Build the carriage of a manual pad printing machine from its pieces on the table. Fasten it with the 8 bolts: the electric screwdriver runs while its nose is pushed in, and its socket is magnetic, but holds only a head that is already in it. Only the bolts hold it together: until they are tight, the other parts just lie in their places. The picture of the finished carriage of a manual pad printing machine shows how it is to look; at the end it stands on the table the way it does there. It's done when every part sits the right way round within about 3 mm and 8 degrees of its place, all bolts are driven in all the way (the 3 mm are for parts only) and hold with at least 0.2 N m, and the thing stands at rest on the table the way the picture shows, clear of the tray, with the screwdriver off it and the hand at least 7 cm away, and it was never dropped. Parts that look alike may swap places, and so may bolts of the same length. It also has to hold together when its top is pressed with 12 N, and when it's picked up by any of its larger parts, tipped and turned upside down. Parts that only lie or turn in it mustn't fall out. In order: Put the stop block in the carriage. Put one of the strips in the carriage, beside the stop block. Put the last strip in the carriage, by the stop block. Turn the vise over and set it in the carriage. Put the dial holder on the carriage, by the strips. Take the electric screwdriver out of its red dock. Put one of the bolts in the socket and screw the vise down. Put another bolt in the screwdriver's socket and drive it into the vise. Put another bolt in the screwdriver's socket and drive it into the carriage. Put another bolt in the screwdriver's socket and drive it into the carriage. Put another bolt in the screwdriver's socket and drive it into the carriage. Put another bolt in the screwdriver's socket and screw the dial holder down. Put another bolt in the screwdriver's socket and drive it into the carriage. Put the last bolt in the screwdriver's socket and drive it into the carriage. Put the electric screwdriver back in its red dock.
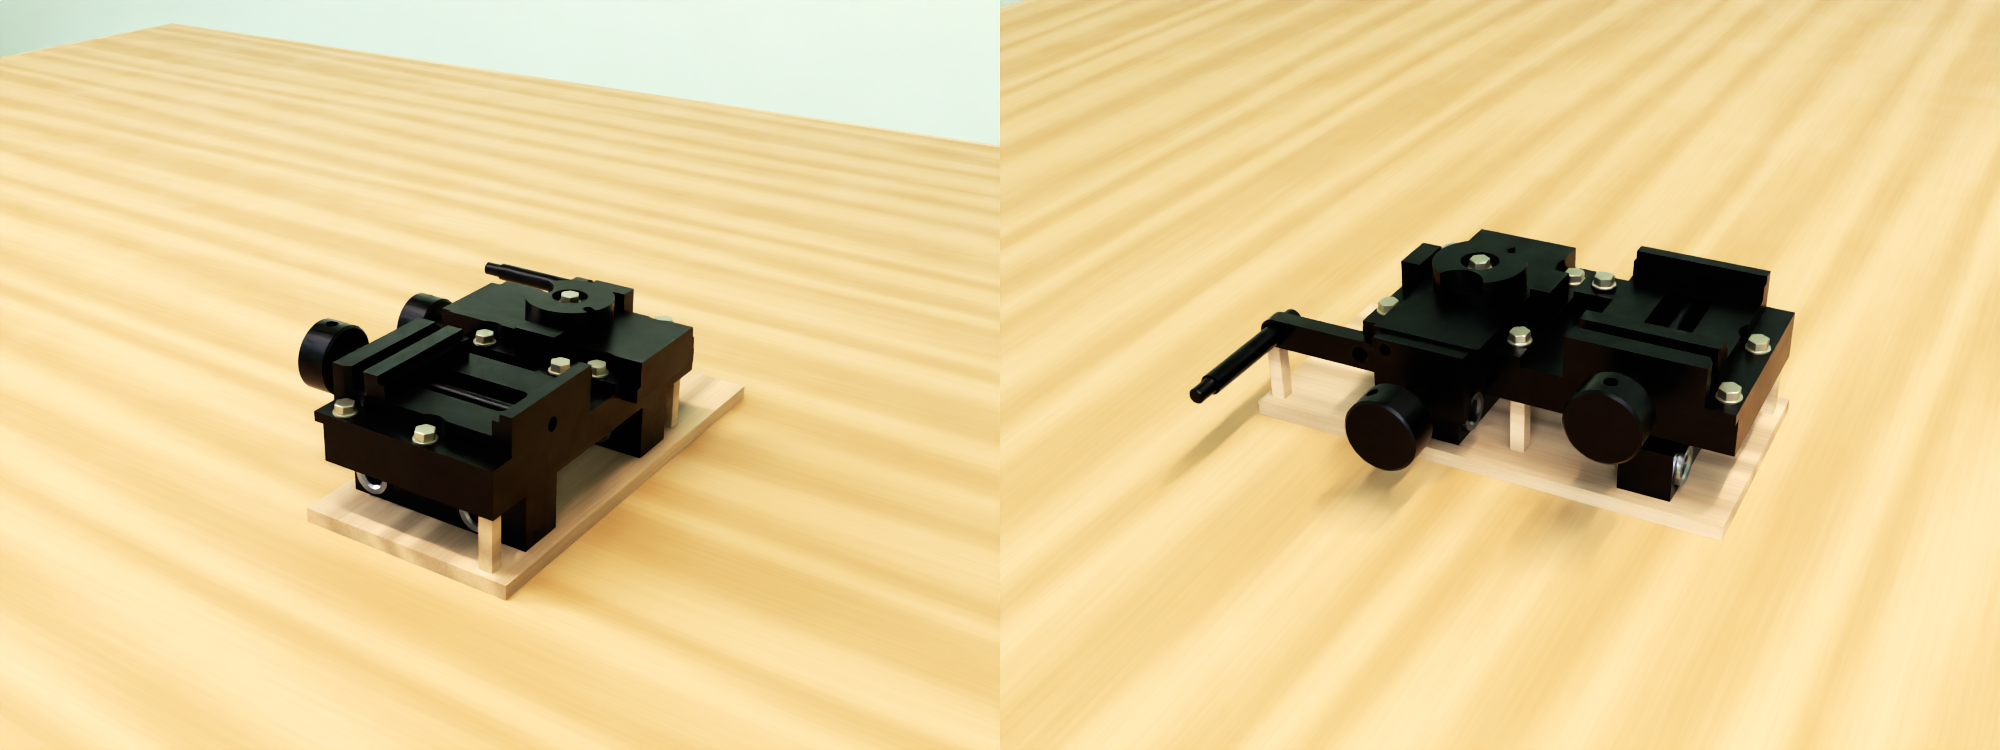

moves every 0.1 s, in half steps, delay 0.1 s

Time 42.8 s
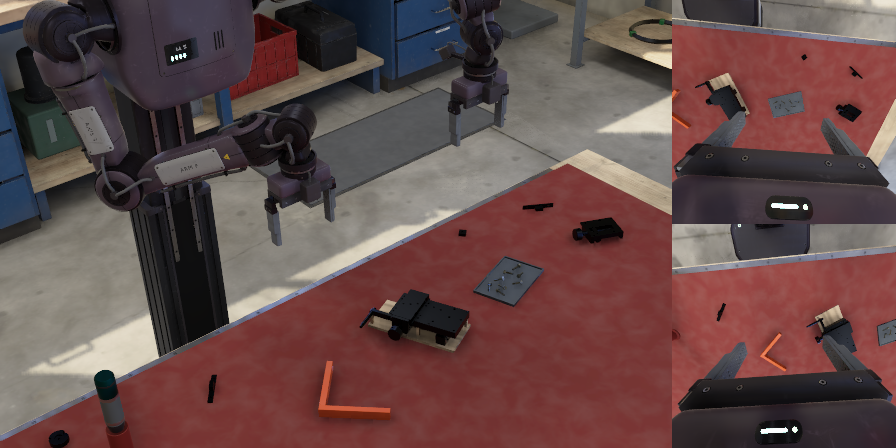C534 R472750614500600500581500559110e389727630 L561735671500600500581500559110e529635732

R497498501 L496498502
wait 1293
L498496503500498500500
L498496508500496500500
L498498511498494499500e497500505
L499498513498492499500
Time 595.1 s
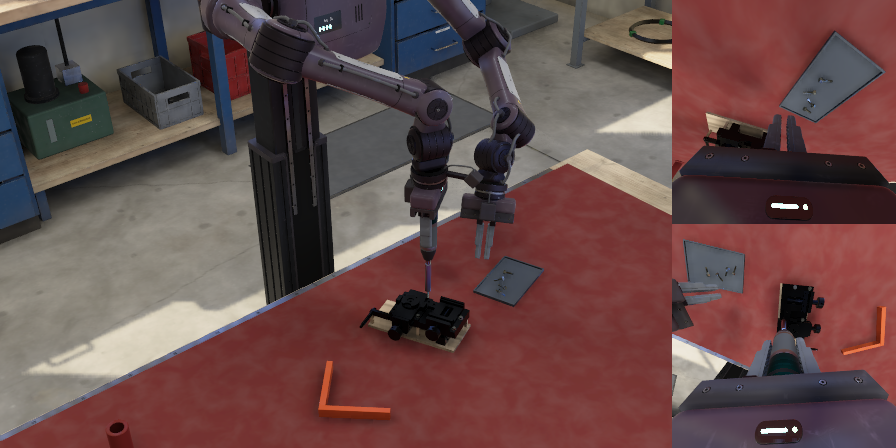C534 R533767627500600500468500405034e469659617 L564801655488593466593499464008e579721752

L512504503520584468500
L513502501522586471500
L513502501524586477500
L513506501525584482500
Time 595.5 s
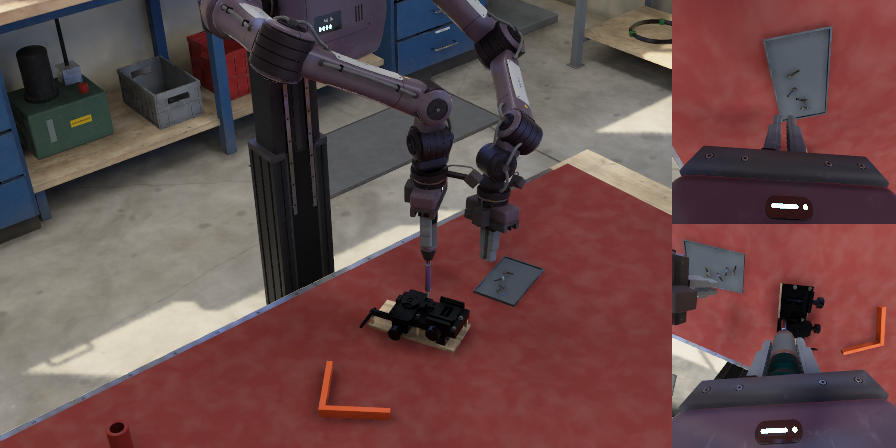C534 R533767627500600500468500405034e469659617 L567802655495599487550491414008e582715735

L512516500519562488500
L507524500510536495500
L502520501504516498500
hold
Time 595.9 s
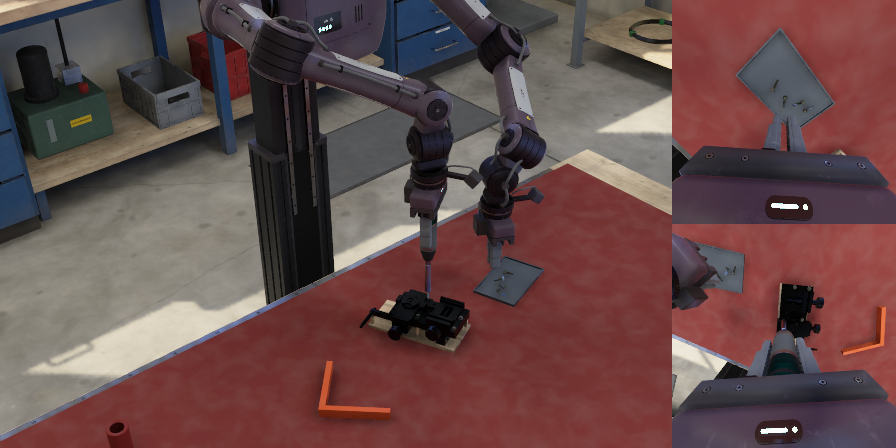C534 R533767626500600500468500405034e469659617 L570806655500600500511500401008e580713726

hold
hold
hold
hold
hold
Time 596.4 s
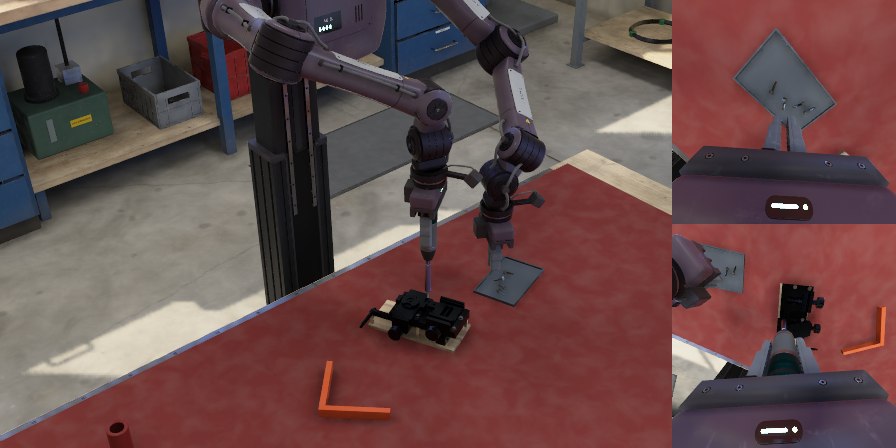C534 R533767627500600500468500405034e469659617 L570807655500600500511500401008e580713726

hold
hold
hold
hold
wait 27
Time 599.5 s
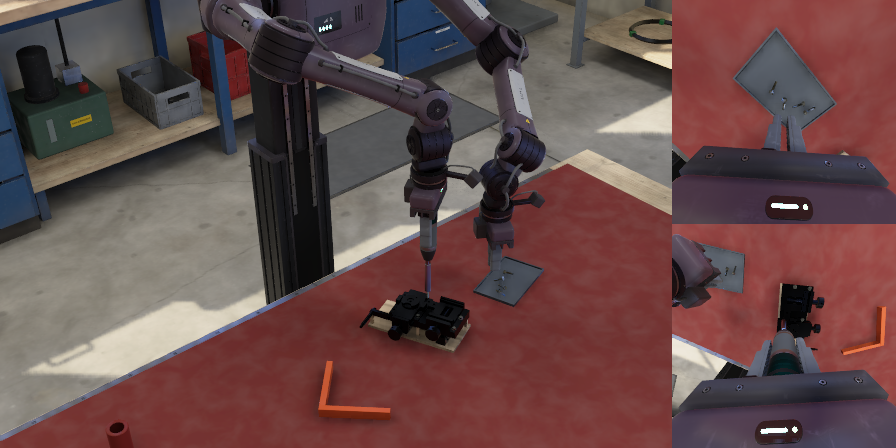C534 R533767627500600500468500405034e469659617 L570807655500600500511500401008e580713726

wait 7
R499500502
R501506503
R501508503
R499508502
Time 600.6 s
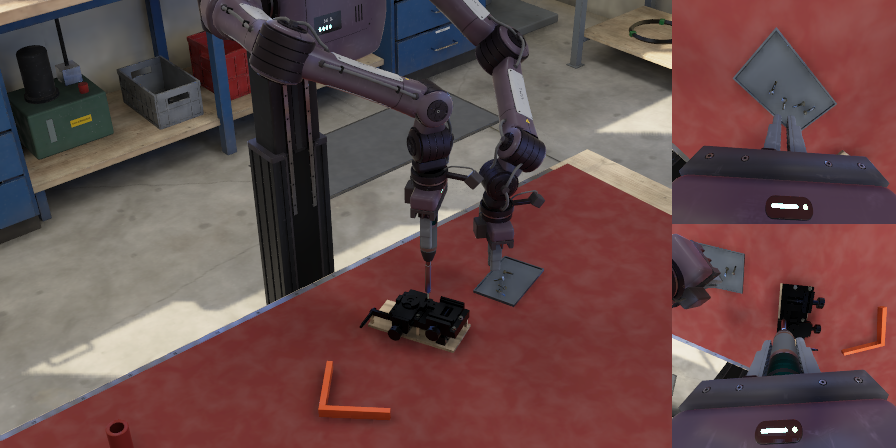C534 R533768627500600500468500405034e470660618 L570807655500600500511500401008e580713726

R499506502
R499504502
R498502503
R496504502
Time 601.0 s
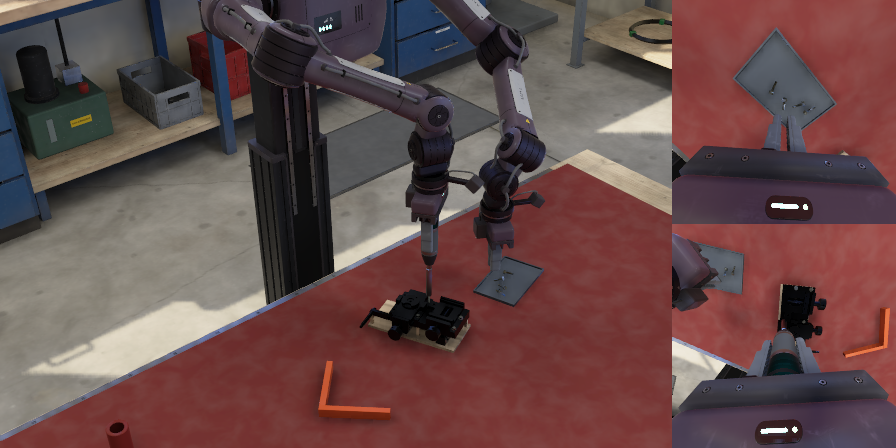C534 R533770627500600500468500405034e470661618 L570807655500600500511500401008e580713726

R496504502
R496502502
hold
R497498501
